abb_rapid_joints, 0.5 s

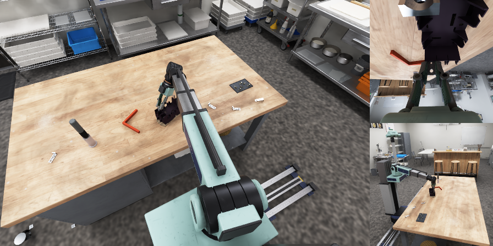R joints 13 81 124 133 30 -100 -123, 696 -30 113, -20 54 -82, -94 -35 0, 17. Torso joints 680. Base. Camera 20 138 899, 52 -25 -82, -44 -90 0
MoveAbsJ [12.5,81.0,123.8,133.1,29.9,-100.3,-122.7], vmax, fine, tool0;
g_MoveTo 16.7;
Set_torso [680.0];
Set_base [0.0,0.0,0.0];

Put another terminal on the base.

MoveAbsJ [12.3,81.1,123.5,132.8,29.4,-100.2,-122.4], vmax, fine, tool0;
g_MoveTo 27.3;
